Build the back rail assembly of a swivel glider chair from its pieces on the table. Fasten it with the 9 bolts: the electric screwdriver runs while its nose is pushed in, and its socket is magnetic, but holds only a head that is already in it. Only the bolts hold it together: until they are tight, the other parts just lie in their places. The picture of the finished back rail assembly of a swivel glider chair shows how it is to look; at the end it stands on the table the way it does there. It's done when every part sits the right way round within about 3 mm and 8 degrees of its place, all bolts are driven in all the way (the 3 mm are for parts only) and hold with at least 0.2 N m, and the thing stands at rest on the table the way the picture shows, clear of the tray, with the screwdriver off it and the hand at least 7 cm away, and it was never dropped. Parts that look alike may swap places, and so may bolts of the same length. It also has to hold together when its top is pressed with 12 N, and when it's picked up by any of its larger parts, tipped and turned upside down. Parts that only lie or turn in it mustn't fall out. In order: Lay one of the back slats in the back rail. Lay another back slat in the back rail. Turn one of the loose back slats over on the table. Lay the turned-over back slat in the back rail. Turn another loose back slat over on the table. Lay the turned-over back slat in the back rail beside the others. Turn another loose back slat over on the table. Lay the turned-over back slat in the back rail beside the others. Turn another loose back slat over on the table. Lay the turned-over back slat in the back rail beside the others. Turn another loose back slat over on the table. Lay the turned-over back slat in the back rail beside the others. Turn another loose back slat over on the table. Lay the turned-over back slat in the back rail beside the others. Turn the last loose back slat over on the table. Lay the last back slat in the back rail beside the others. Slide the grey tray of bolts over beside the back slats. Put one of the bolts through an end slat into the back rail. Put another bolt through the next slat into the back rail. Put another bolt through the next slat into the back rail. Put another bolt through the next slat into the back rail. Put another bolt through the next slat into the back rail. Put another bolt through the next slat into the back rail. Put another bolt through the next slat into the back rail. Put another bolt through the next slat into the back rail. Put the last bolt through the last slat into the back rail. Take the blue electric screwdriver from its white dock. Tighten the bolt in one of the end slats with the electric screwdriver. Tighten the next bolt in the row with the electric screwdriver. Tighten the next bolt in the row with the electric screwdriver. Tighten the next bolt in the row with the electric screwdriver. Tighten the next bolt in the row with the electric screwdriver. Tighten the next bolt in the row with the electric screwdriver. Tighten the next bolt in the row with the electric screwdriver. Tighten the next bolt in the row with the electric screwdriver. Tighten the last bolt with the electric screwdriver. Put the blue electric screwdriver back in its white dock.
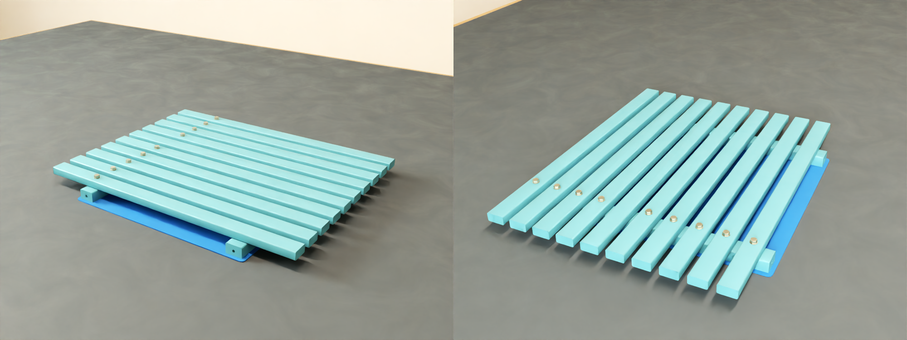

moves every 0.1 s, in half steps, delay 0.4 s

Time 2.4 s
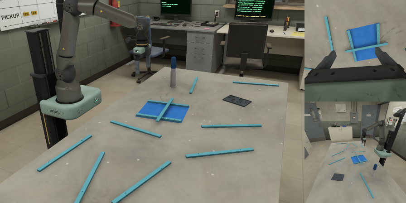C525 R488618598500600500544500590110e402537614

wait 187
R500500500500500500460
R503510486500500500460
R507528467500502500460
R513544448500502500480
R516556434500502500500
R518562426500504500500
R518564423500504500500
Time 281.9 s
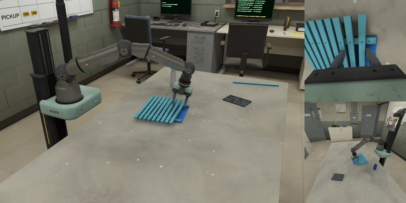C525 R538678613481598507592521468059e464593614

hold
hold
hold
hold
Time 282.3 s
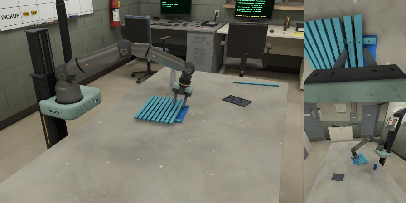C525 R538678613481598507592521468046e464593614

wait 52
R500498500500500500507
R503484498
R508470497
R502466499
R495472503
R495482503
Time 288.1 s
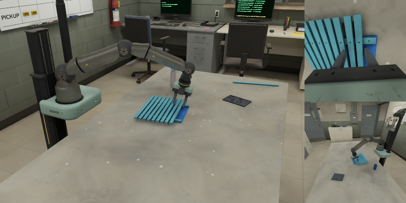C525 R538677613480598507592521468050e464593614

R498494501
hold
hold
hold
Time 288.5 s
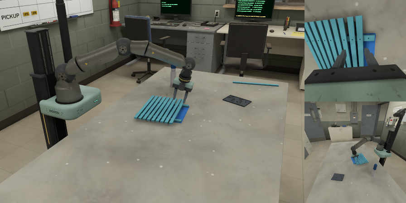C525 R539671614481598507592521468050e463590614

hold
B500502500
B500508500
B500517500
B500526500
B500535500
B500542500
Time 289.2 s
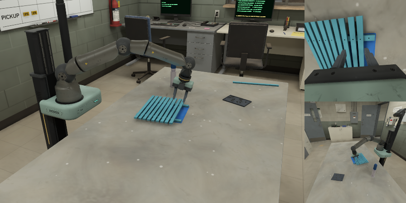C525 R539670614481598507592521468050e463590615

B500548500
B499553500
B499558500
B500562500
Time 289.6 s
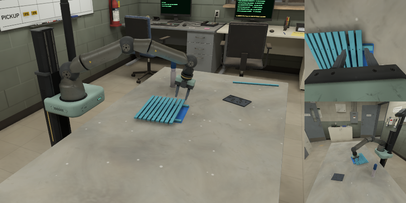C525 R543670623481598507592521468050e468590624

B500565500
B500567501
R500500500 B499568501
B499568500
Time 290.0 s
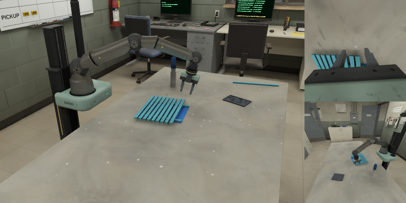C525 R553670645481598507592521468050e478590646

B500567500
B500564500
B500560500
B499556500
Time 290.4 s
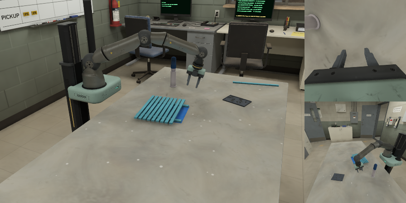C525 R567671672481598507592521468050e491590673

B499551500
B500545500
B500538500
B500531500
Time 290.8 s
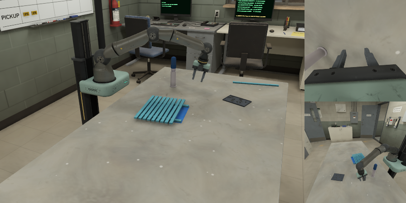C525 R579670698481598507592521468050e504590699

B500522500
B500514500
hold
hold
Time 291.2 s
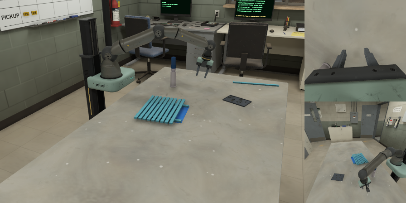C525 R588670717481598507592521468050e512590717

hold
hold
hold
hold
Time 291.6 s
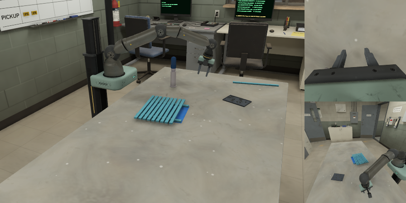C525 R591670723481598507592521468050e515590724

hold
hold
hold
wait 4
R504500499502504499500
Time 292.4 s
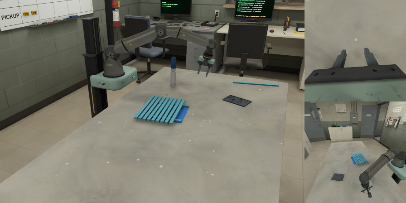C525 R591670723481598507592521468050e515589723

R514500500507512496500
R524502501512520492500
R534502501512524489500
R540502499514528488500
R540502499516530487500
R541500497514530486500
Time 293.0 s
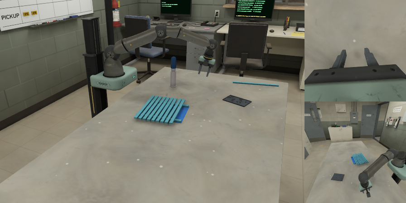C525 R593671723483598512591520463050e516590722

R542498498513530484500
R540502499511530483500
R541502497511530483500
R541498497511530483500
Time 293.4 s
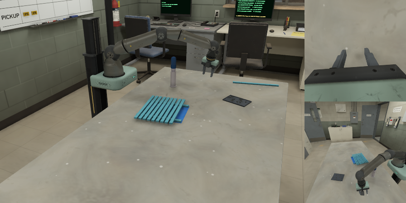C525 R602671722496597525582517446050e517594718

R543500496509532482500
R543498496507532481500
R542500494507530481500
R540500492507530481500
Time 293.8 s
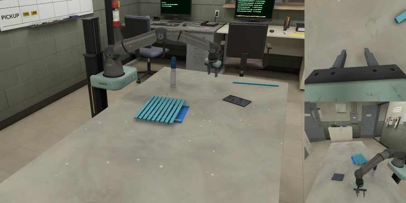C525 R611671722515594532569513429050e516594715

R539500491505530482500
R539498493502530482500
R540498495502530482500
R539498493502530482500
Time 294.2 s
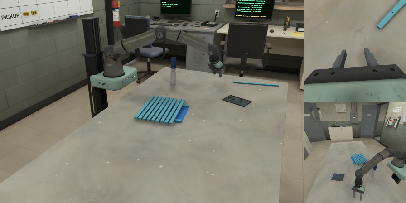C525 R621671721535588531552510415050e515592714

R540500492501530480500
R539500491501532480500
R538498492499532481500
R537498490498530482500
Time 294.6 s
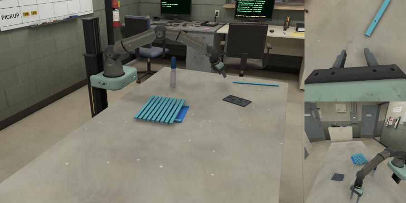C525 R630670719553582523532506405050e515590715

R537500490498530482500
R535500488495532482500
R537498490495532482500
R534496489493530483500e513548580
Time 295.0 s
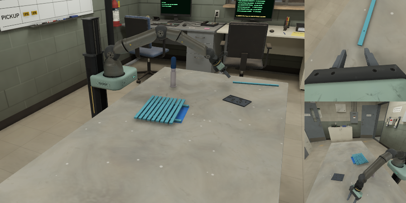C525 R639670717568573509509504400050e516591720

R529498490494526484500
R521496498495518489500e507550560
R509498499
R504498502499502498500
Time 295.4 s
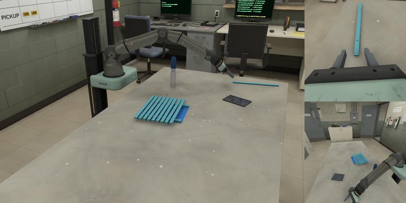C525 R647670714577563490485502401050e518597732

hold
hold
hold
hold
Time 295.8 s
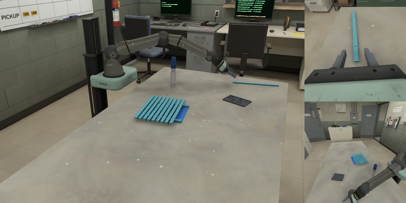C525 R650669713579558480475500403050e520606744

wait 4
R500504500
R498518501
R498532501e504520509
R500538500
R501536502
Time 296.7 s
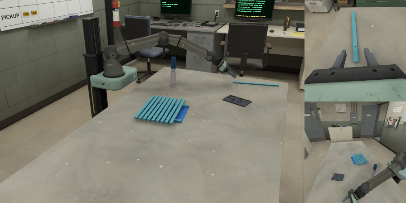C525 R650670713579557479475500403050e520607744

R498530501e502524503
R499520503
R499512503
R500506500
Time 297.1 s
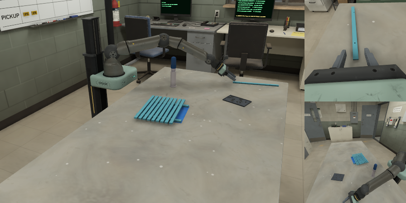C525 R650676713579557479475500403050e521610745

hold
hold
R500498500500500500463
hold
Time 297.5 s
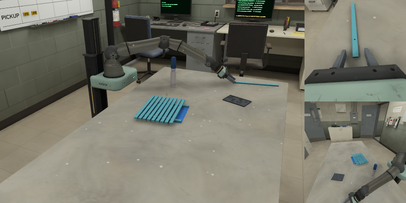C525 R650680714579557479475500403050e521614746

hold
hold
hold
R500500500499500498496
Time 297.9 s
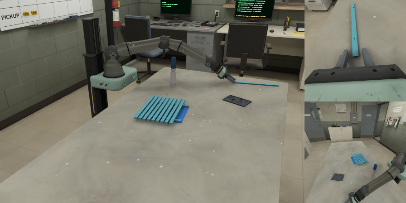C525 R650681714579557479475500403024e521614746

hold
R500500500500500500500
hold
hold
hold
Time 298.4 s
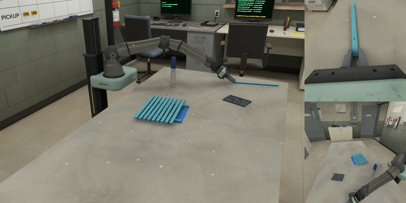C525 R650681714580557479475500403017e521614746

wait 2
R500492500
R500472500e498488511
R492450496502496503500
R468438488502490511500
R445434479504484517500e474390476
R432436488503482519500
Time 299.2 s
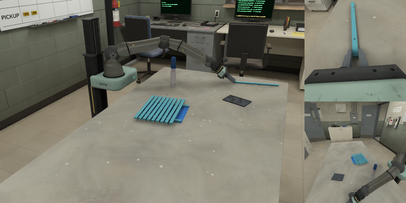C525 R650679714579557479475500403017e521614746

R425440488502480521500
R417442488503480522500
R415442487503480522500e452414472
R415442487501480523500
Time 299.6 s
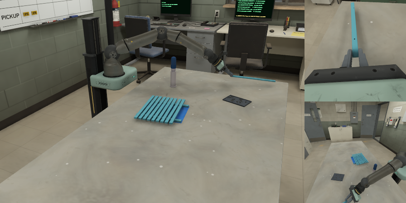C525 R641666711575564488483500401017e518597744

R415444487499478524500
R417444491498476526500
R417442488498478526500
R420440488496476527500
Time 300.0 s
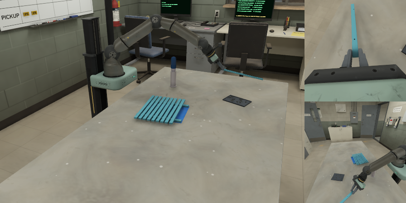C525 R623653709565576499499500400017e508576739

R425440488494476528500
R431442483493476529500
R438442483492474527500
R446446481491474526500
